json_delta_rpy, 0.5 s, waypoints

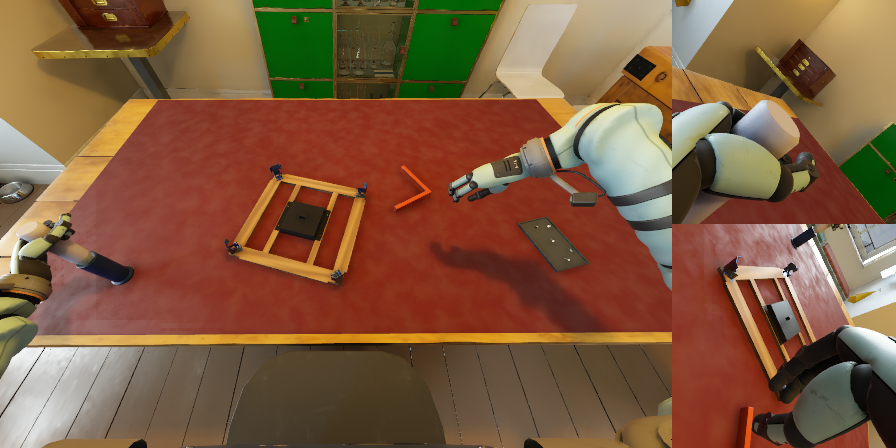R 470 -269 172, 22 5 -97, 0 100 6, 20, tips 13 23 105, 17 56 105, 3 56 105. L 406 496 178, 87 -48 -4, -48 -87 9, 0, tips 29 -41 98, 17 -31 81, 5 -31 70. Base. Head 0 46. Camera 170 1 535, 54 0 -84, 0 -100 0

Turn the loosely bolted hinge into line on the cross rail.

{"right": {"position": {"x": 0.1, "y": -0.2, "z": -0.1}, "grip": 0.24, "thumb": {"thumb_x": 0.3, "thumb_y": 0.9, "thumb_z": -0.5}, "index": {"index_x": 0.0, "index_y": -0.4, "index_z": 0.5}, "middle": {"middle_x": 0.0, "middle_y": -0.2, "middle_z": 0.0}}, "left": {"position": {"x": -0.1, "y": -0.1, "z": 0.2}, "rotation": {"roll": 0.1, "pitch": 0.2, "yaw": 0.0}, "grip": 1.00, "thumb": {"thumb_x": -16.8, "thumb_y": 51.4, "thumb_z": 5.9}, "index": {"index_x": 0.9, "index_y": -58.4, "index_z": 23.7}, "middle": {"middle_x": -1.8, "middle_y": -57.7, "middle_z": 34.5}}, "base": {"forward": 0.0, "left": -0.2, "turn_left": 0.0}, "head": {"pan": -0.1, "tilt": 0.0}}
